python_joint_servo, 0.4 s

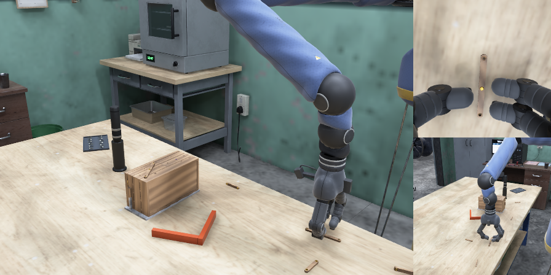R joints 91 26 -123 122 -62 -15 -20, 530 -90 19, -3 -1 -100, -93 -36 3, 19, tips 0 -21 159, 15 20 160, -15 20 160. Torso joints 754. Base. Camera 1244 434 593, -53 -77 -37, -83 56 0
arm.servo_j([1.583, 0.458, -2.151, 2.128, -1.075, -0.254, -0.347])
arm.gripper.move(0.019)
arm.move_thumb(0.000, -0.021, 0.159)
arm.move_index(0.015, 0.020, 0.160)
arm.move_middle(-0.015, 0.020, 0.160)
torso.move(0.754)
base.move(0.000, 0.000, 0.000)

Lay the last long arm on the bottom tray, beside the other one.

arm.servo_j([1.561, 0.458, -2.158, 2.111, -1.063, -0.274, -0.364])
arm.gripper.move(0.012)
arm.move_thumb(0.000, -0.018, 0.157)
arm.move_index(0.015, 0.015, 0.159)
arm.move_middle(-0.015, 0.015, 0.159)
